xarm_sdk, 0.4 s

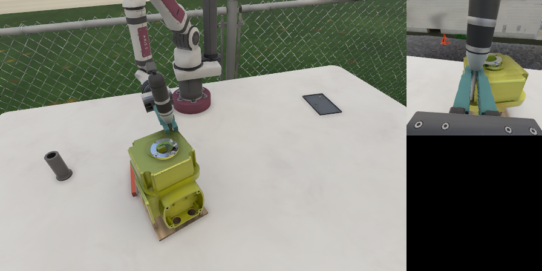R 411 -118 206, 97 18 -15, 17 -98 -7, 10. Camera 866 -125 561, -74 15 -65, 22 97 -4
arm.set_servo_cartesian([410.7, -118.5, 206.0, -154.3, -80.6, -15.7])
arm.set_gripper_position(102)

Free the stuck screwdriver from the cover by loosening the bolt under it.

arm.set_servo_cartesian([411.6, -120.3, 206.0, -157.8, -80.8, -12.3])
arm.set_gripper_position(52)
